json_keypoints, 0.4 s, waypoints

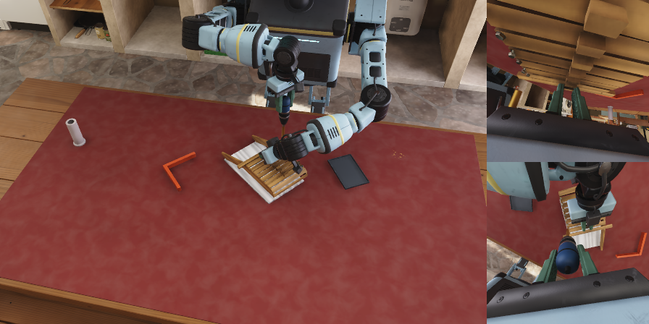R 447 10 289, 0 0 -100, 76 -65 0, 36. L 498 -45 102, -46 -54 -71, 76 -65 0, 17. Base. Camera 1561 153 1241, -65 -17 -74, -22 97 -3
{"right": {"points": [447.6, 10.7, 408.7, 425.9, 28.5, 288.7, 468.8, -8.2, 288.8]}, "left": {"points": [553.6, 19.6, 186.8, 512.2, -56.7, 101.9, 484.4, -32.7, 101.9]}, "base": [0.0, 0.0, 0.000]}

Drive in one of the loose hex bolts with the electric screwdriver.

{"right": {"points": [447.4, 10.7, 409.8, 429.6, 25.2, 289.8, 464.8, -4.9, 289.9]}, "left": {"points": [553.7, 19.5, 182.7, 509.7, -54.6, 97.9, 487.0, -35.0, 97.8]}}
